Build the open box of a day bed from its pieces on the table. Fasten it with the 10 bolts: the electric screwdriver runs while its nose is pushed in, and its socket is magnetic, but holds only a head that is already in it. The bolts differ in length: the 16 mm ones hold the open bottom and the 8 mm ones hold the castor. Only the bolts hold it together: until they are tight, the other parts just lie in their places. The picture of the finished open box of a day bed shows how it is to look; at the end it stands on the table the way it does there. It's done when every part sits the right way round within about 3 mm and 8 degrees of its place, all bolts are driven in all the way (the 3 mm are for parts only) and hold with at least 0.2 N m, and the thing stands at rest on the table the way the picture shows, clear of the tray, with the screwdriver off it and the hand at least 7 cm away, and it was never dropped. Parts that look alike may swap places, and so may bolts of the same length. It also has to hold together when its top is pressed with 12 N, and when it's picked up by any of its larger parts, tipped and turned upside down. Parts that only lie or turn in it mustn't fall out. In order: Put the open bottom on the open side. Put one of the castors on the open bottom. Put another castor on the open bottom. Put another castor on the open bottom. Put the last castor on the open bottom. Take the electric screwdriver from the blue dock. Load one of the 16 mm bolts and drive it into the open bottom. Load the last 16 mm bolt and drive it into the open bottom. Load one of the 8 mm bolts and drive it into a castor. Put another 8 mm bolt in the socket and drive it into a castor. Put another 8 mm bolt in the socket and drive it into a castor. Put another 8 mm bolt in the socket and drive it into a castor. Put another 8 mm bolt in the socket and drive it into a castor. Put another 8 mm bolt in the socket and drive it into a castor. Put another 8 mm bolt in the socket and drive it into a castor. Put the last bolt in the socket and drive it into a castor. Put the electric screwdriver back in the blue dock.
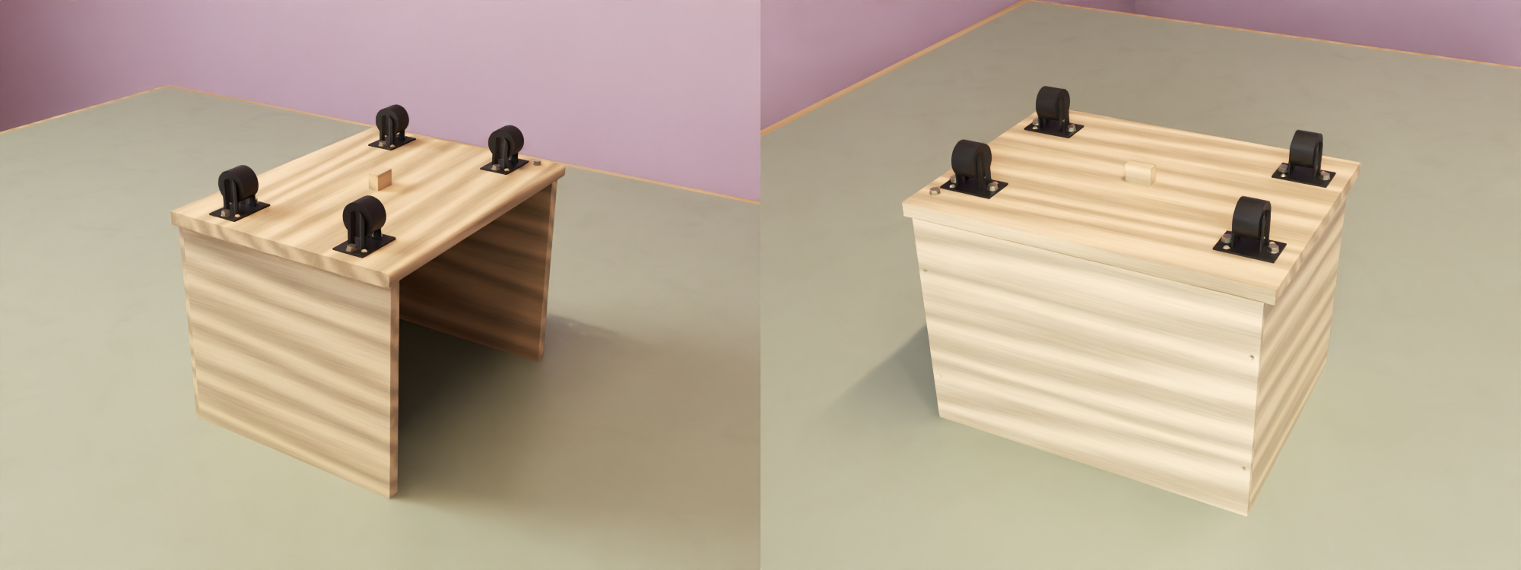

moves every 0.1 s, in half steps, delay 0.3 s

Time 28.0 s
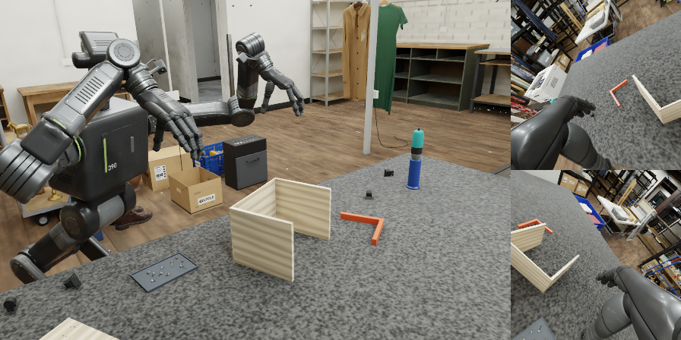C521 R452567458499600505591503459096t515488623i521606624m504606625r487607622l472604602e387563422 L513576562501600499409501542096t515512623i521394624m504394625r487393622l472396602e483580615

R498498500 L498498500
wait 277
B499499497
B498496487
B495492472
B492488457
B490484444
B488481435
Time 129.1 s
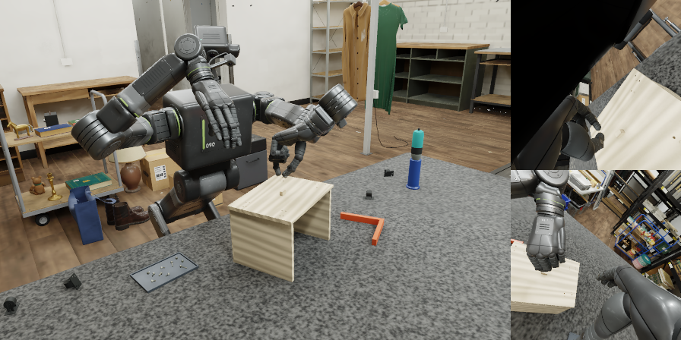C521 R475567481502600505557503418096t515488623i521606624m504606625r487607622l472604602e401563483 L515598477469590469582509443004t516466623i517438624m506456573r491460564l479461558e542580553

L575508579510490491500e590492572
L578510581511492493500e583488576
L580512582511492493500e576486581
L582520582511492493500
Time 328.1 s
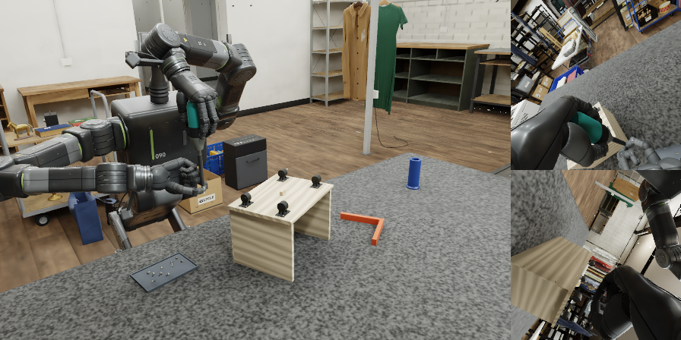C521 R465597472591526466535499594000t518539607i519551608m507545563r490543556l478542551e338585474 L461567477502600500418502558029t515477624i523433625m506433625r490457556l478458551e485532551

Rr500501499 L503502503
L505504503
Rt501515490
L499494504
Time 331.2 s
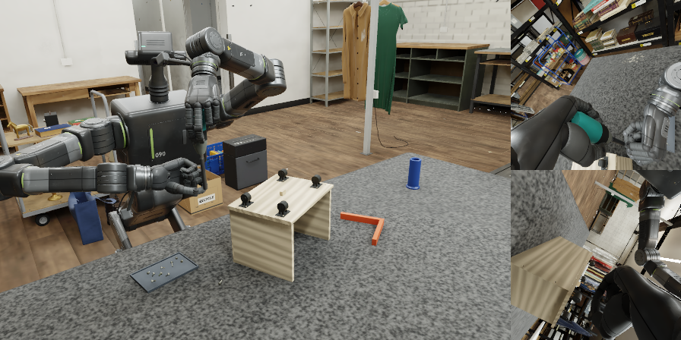C521 R465597472591526466535499594000t519542607i519550608m507545565r490543557l479542552e337585474 L468569477500600498507502600029t515477624i523434625m506433625r490457556l478458551e509543556

Rm500500501l500499501
hold
Rt501511493
L500496502
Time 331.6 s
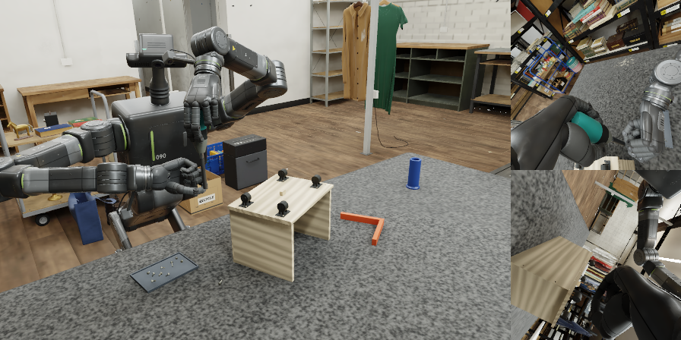C521 R465596472591526466535499594000t518542607i519550608m507545565r490543557l479542552e337586474 L468569477500600498516502599029t515477624i523434625m506433625r490457556l478458551e510544556

hold
hold
hold
hold
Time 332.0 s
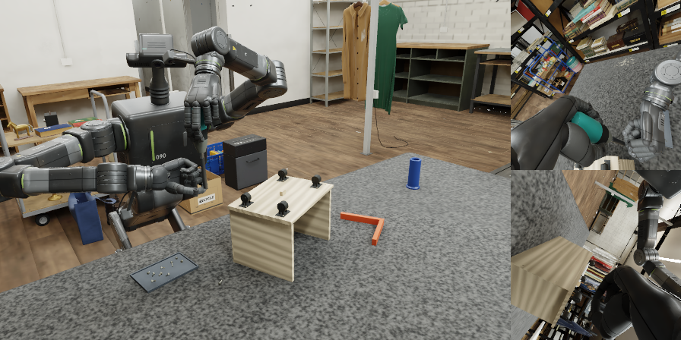C521 R465597472591526466535499594000t518542607i519550608m507544565r490543558l478541553e337586474 L469569477500600499516501599029t515477624i523434625m506433625r490457556l478458551e510544556

hold
hold
hold
hold
hold
Lt504473492
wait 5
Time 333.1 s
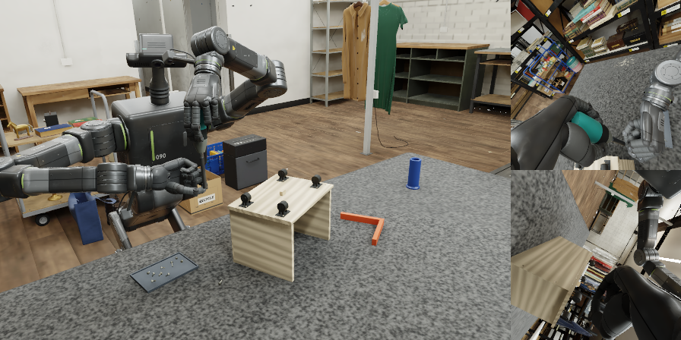C521 R465597472591526466535499594000t518542607i519550608m507544565r490543558l478541553e337586474 L468569477500600499516502599029t516477624i523433625m506433625r490457556l478458551e510544556

hold
hold
Lt502472492
hold
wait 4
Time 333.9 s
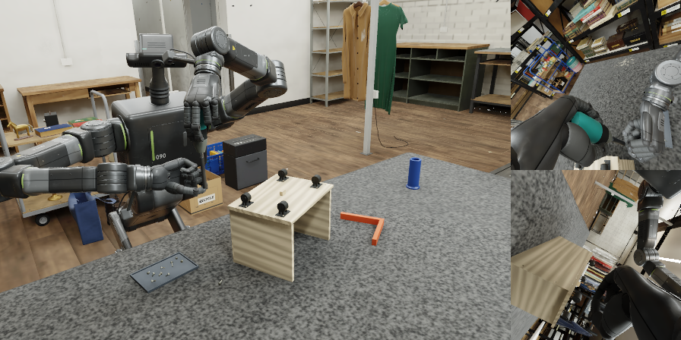C521 R465597472591526466535499594000t518542607i519550608m507544565r490543558l478541553e337586474 L468569477500600499516502599029t515477625i523433625m506433625r490457556l478458551e510544556

hold
hold
Lt504472491
hold
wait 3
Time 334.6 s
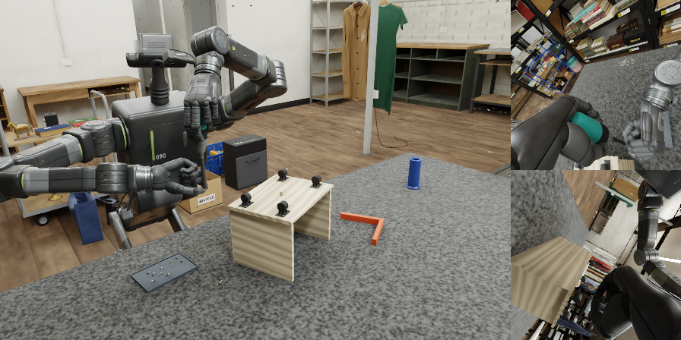C521 R465597472591526466535499594000t518542607i519550608m507544565r490543558l478541553e337586474 L468569477500600499516501599029t515477625i523433625m506433625r490457556l478458551e510544556

hold
hold
hold
hold
Lt503473492
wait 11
Lt502473492
hold
hold
hold
hold
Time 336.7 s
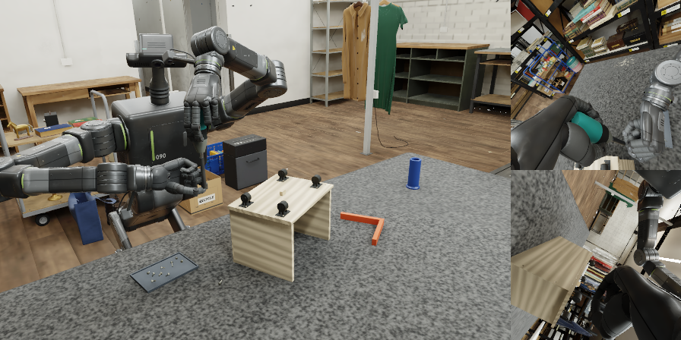C521 R465597472591526466535499594000t518542607i519550608m507544565r490543558l478541553e337586474 L468569477500600499516501599029t516477625i524433625m506433625r490457556l478458551e510544556

hold
hold
hold
hold
hold
hold
hold
hold
hold
hold
hold
hold
hold
hold
Lt503473492
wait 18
Lt504472491
hold
hold
hold
hold
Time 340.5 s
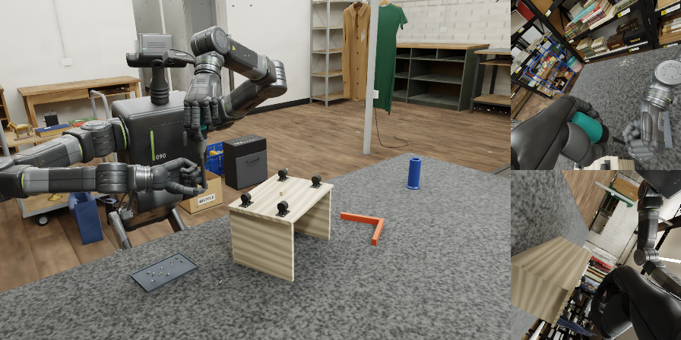C521 R465597472591526466535499594000t518542607i519550608m507544565r490543558l478541553e337586474 L468569477500600499516501599029t516477625i524433625m506433625r490457556l478458551e510544556

hold
Lt502473492
hold
hold
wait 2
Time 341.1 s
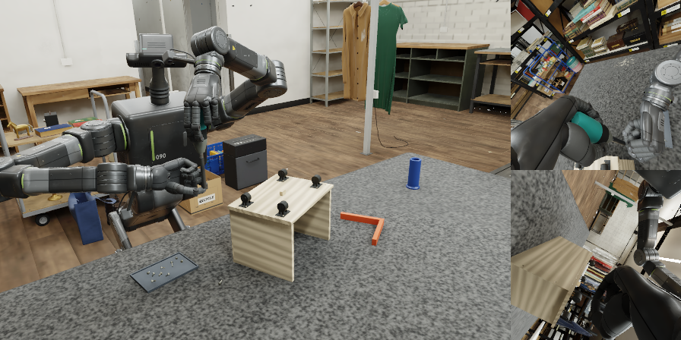C521 R465597472591526466535499594000t518542607i519550608m507544565r490543558l478541553e337586474 L468569477500600499516501599029t516477625i524433625m506433625r490457556l478458551e510544556

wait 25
Lm501511496
hold
hold
Lt503472491
Lm499511496
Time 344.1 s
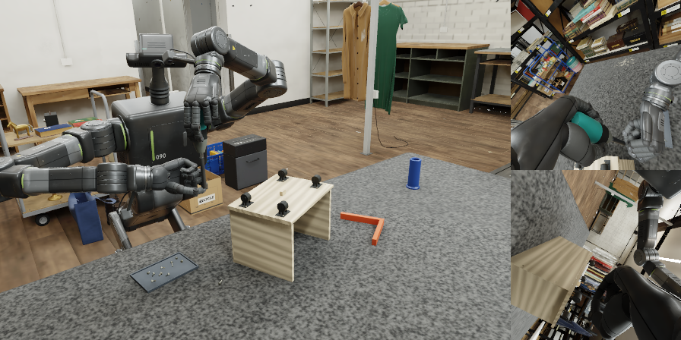C521 R465597472591526466535499594000t518542607i519550608m507544565r490543558l478541553e337586474 L468569477500600499516501599029t515477625i524433625m506433625r490457556l478458551e510544556

hold
hold
hold
hold
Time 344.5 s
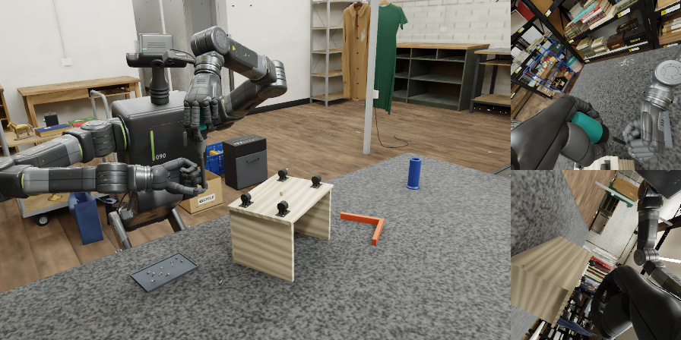C521 R465597472591526466535499594000t518542607i519550608m507544565r490543558l478541553e337586474 L468569477500600499516502599029t515477625i524433625m507433625r490457556l478458551e510544556

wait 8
L501482504
Rt501510493 L501464506
R497506505t500508494i501493495m500500501r500499501l501500501 L520448516
R491516506t500505497i501497498m500501503r500499502l501499502 L546446531500498500500
R489536505506502507500t499496499i499506500m499499508r500498507l501499506 L576456544500494500500
R490550500515502513500t498499500m499499508l500499505 L594472553500492500500e552498550
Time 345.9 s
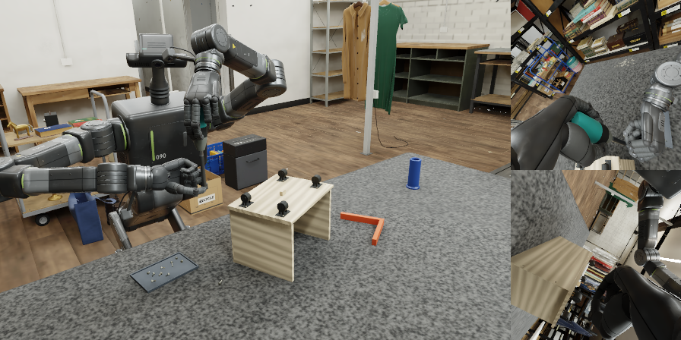C521 R465597472591526466535499594000t518542607i519550608m507544565r490543558l478541553e337586474 L469566477500600499516501599029t515477625i524433625m506433625r490457556l478458551e509543556

R495556489528506524500t499495500i498507501m500499505 L603486555500494500500
R503552475540510534500t500495501i499505501m500500502r500500502l500500502 L605490554500494500500t504472492
R510548465547514543500i499503500 L589494548
R516542462549516544500r500500501 L568492538502496500500e531506538
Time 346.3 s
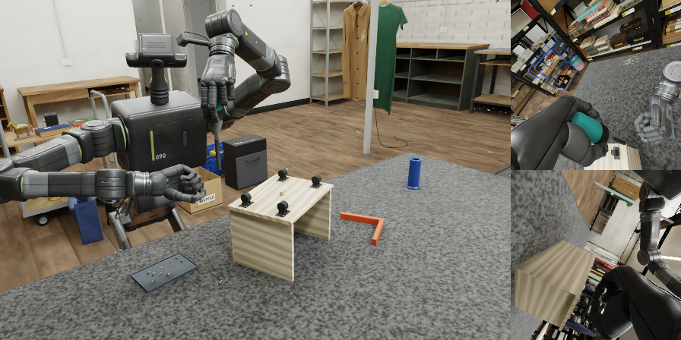C521 R463603472589530467536497593000t518540606i520554607m506544572r490540564l479539558e336587474 L480559483500600499513501599029t515477625i524433625m506433625r490457556l478458551e514542562

R518540461550520548500t500499500 L540492524t503472491
R520540463546524549500 L515492513500498500500
R520544461542530550500 L503496505
R522544460540532548500
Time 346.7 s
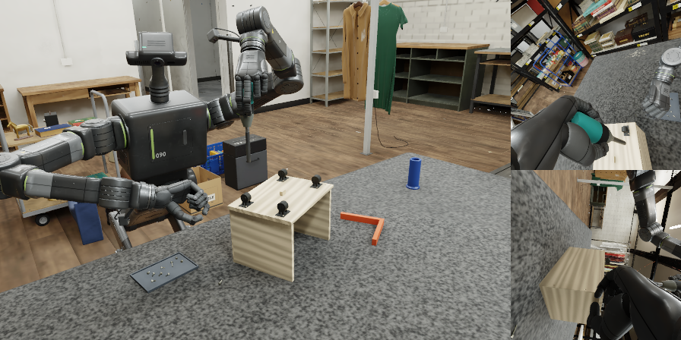C521 R465615465576560473546480587001t518535607i518559608m506544574r490540566l479539560e343582472 L498558492500600499510501600029t516477625i524433625m506433625r490457556l478458551e524544572

R522542460538536549500
R522544460535540547500
R522546460529544547500
R522548462525546546500
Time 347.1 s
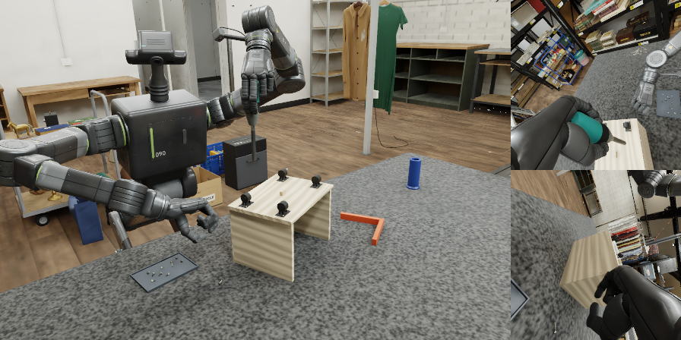C521 R468625457548586484567475570002t518535607i518559608m506544574r490540566l479539560e356573468 L500558493499600499509501600029t516477625i524433625m506433625r490457556l478458551e525544573

R521546465522546542500
R518544469516542535500e581494506
R514542478510532524500e554514502
R508538490505520515500
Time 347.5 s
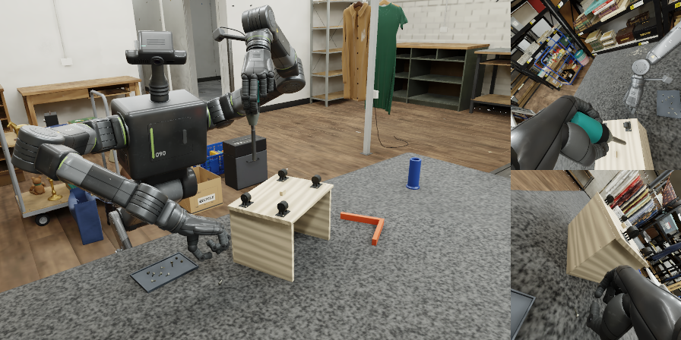C521 R470636449516599496589487543002t518535607i518559608m506544574r490540566l479539560e373565468 L500558493500600499509501600029t516477625i524433625m506433625r490457556l478458551e525544573

R503528497e514526497
R500514500
R497508503
hold
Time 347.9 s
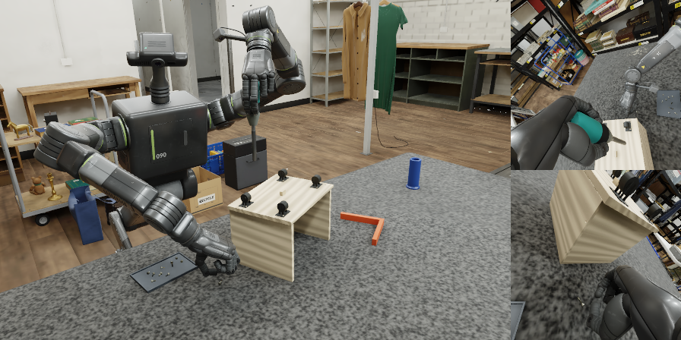C521 R472645445497600504598502522002t518535607i518559608m506544574r490540566l479539560e385566469 L500558493499600499509501600029t516477625i524433625m506433625r490457556l478458551e525545573

hold
hold
hold
hold
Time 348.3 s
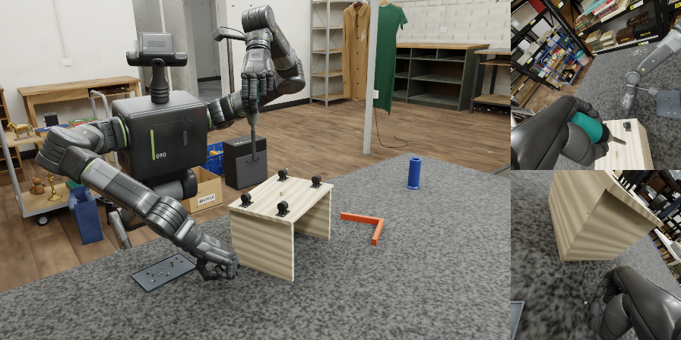C521 R472647445497600504598502521002t518535607i518559608m506544574r490540566l479539560e385568468 L500558494500600499509501600029t516477625i524433625m506433625r490457556l478458551e525544573

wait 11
R499502506500502500500
R497510513500506500500 Lt502473491
R496516517500506500500
R496518517500506500500
R497516513498504500500
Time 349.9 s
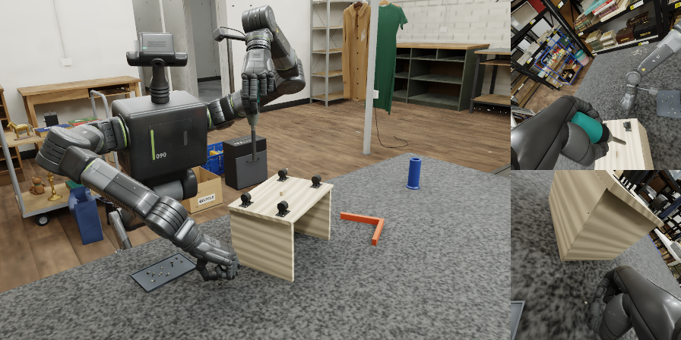C521 R472647445497600504598502521002t518535607i518559608m506544574r490540566l479539560e385568468 L500558493500600499509501600029t516477625i524433625m506433625r490457556l478458551e525545573

R498516509
R500510502
hold
hold
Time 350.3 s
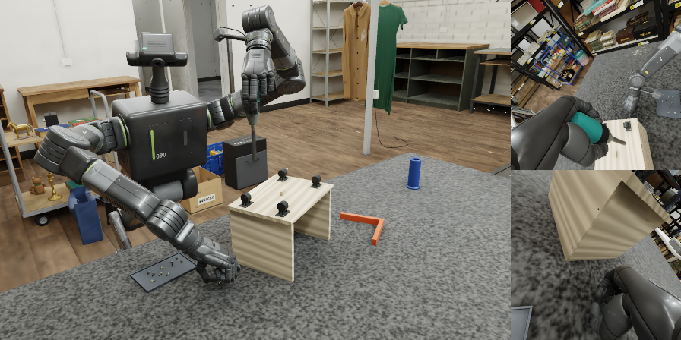C521 R471651448497600504599503517002t518535607i518559608m506544574r490540566l479539560e384568468 L500558494500600499509501600029t516477624i524433625m506433625r490457556l478458551e525545573

hold
hold
hold
R498498502
